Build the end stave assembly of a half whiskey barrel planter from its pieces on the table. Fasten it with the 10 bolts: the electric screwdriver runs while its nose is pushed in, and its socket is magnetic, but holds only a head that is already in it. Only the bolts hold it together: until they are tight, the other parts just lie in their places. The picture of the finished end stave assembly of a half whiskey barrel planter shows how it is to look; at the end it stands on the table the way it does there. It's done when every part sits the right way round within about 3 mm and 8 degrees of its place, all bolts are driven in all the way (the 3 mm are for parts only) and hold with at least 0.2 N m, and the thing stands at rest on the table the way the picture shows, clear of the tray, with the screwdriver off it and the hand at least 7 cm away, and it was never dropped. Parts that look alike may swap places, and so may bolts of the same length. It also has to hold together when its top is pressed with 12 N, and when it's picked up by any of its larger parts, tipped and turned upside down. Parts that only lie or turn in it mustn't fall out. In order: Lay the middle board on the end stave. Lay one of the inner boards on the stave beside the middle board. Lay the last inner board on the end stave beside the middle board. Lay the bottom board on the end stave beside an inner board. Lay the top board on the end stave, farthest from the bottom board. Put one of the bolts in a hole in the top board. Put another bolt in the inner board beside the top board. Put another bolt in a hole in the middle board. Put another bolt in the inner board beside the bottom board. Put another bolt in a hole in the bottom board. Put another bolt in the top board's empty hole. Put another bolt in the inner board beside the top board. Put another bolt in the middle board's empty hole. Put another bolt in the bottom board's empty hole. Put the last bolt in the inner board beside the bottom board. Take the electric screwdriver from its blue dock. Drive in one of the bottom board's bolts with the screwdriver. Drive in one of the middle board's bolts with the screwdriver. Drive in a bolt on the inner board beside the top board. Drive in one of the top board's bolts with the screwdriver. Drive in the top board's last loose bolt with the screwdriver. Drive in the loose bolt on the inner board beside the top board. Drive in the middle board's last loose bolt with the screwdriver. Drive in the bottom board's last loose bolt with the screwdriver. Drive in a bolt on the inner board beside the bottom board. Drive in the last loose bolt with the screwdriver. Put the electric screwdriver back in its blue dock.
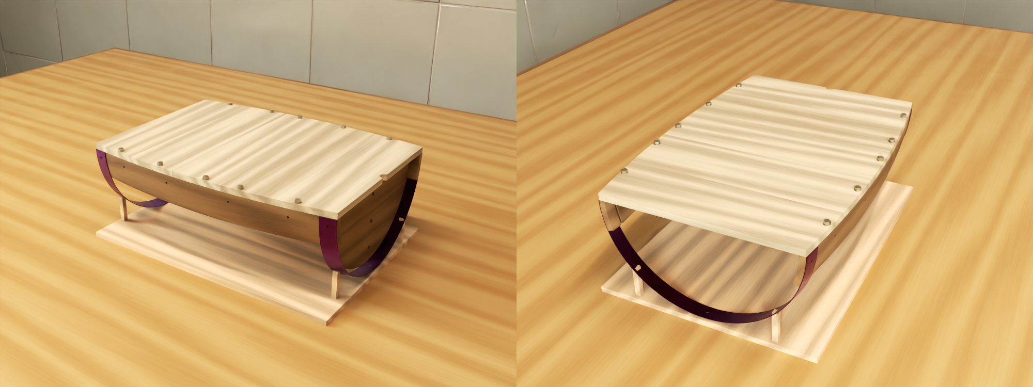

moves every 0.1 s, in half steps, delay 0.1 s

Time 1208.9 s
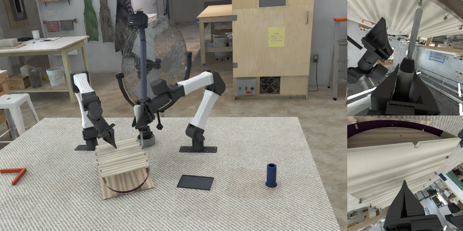C522 R411684613554578469578467552000 L436651603420524444558502418029

hold
hold
hold
hold
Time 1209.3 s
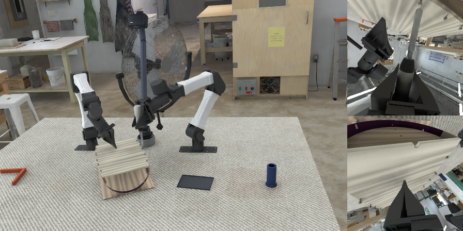C522 R411684613554578469578467552000 L436651603420524444558502418029

hold
hold
hold
hold
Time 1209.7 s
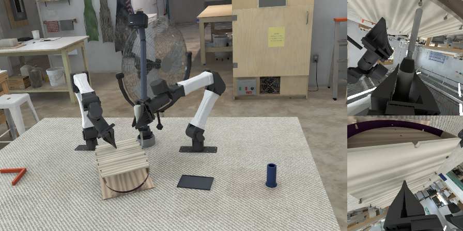C522 R411684613554578469578467552000 L436651603420524444558502418029

hold
hold
hold
hold
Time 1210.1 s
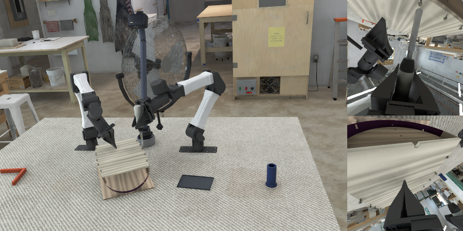C522 R411684613554578469578467552000 L436651603420524444558502418029

hold
hold
hold
hold
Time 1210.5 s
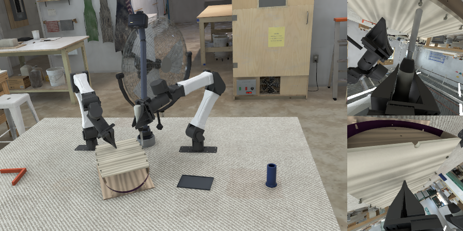C522 R411684613554578469578467552000 L436651603420524444558502418029

hold
hold
hold
hold
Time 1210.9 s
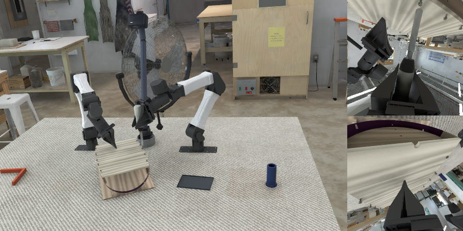C522 R411684613554578469578467552000 L436651603420524444558502418029

hold
hold
hold
hold
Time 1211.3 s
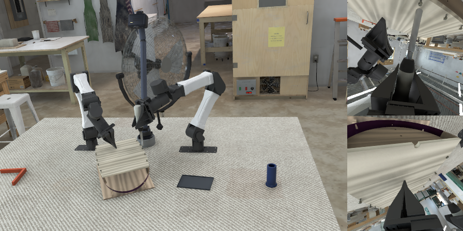C522 R411684613554578469578467552000 L436651603420524444558502418029

hold
hold
hold
hold
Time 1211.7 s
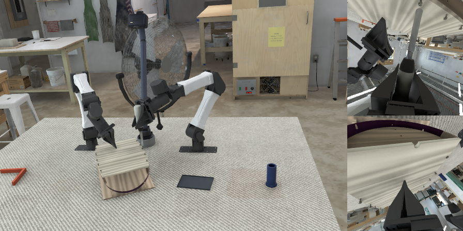C522 R411684613554578469578467552000 L436651603420524444558502418029

hold
hold
hold
hold
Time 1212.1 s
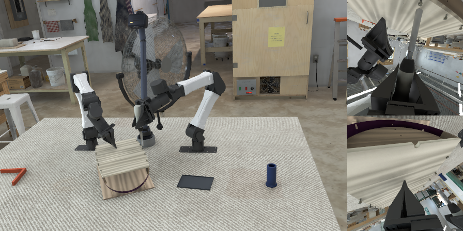C522 R411684613554578469578467552000 L436651603420524444558502418029

hold
hold
hold
hold
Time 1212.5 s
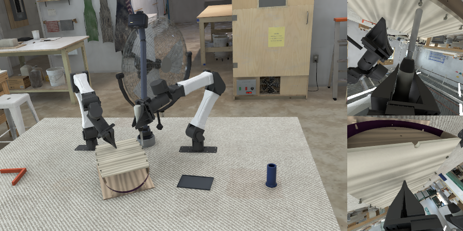C522 R411684613554578469578467552000 L436651603420524444558502418029

hold
hold
hold
hold
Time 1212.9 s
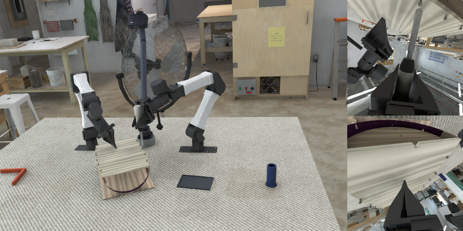C522 R411684613554578469578467552000 L436651603420524444558502418029

hold
hold
hold
hold
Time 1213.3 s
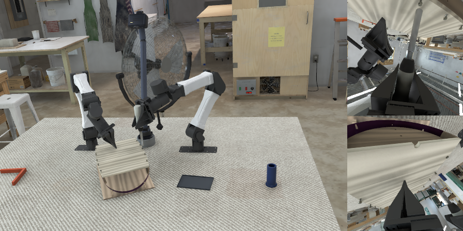C522 R411684613554578469578467552000 L436651603420524444558502418029

hold
hold
hold
hold
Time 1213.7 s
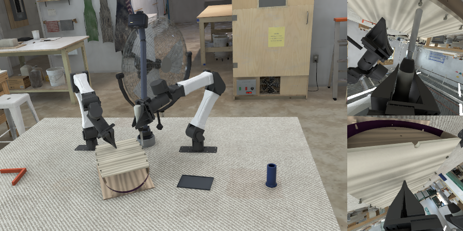C522 R411684613554578469578467552000 L436651603420524444558502418029

hold
hold
hold
hold
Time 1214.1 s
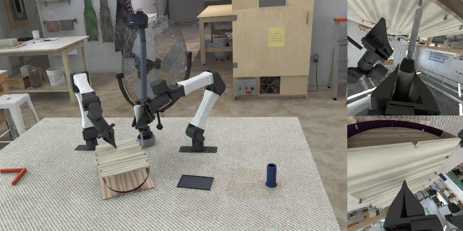C522 R411684613554578469578467552000 L436651603420524444558502418029

hold
hold
hold
hold
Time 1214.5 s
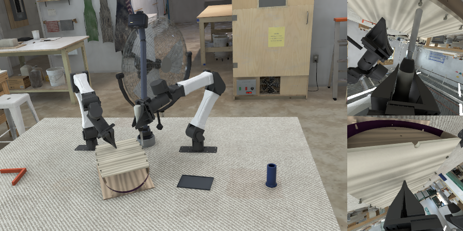C522 R411684613554578469578467552000 L436651603420524444558502418029

hold
hold
hold
hold
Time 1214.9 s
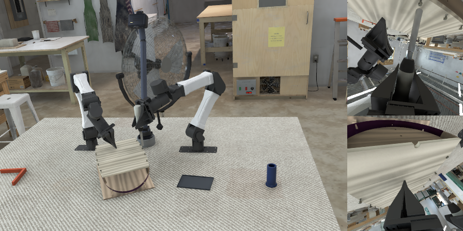C522 R411684613554578469578467552000 L436651603420524444558502418029

hold
hold
hold
hold
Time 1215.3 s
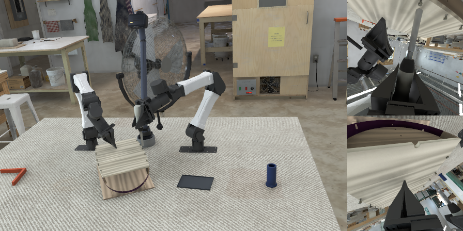C522 R411684613554578469578467552000 L436651603420524444558502418029

hold
hold
hold
hold
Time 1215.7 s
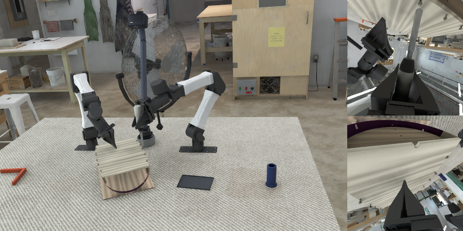C522 R411684613554578469578467552000 L436651603420524444558502418029

L491450496
L485458494
L483466493490500515500
L484466495490500515500
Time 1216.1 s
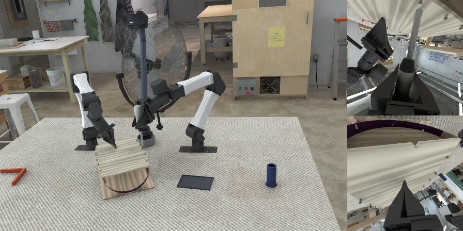C522 R411684613554578469578467552000 L436652604420523444558503418029

L486464496
L489458497
L491458496
L491462496
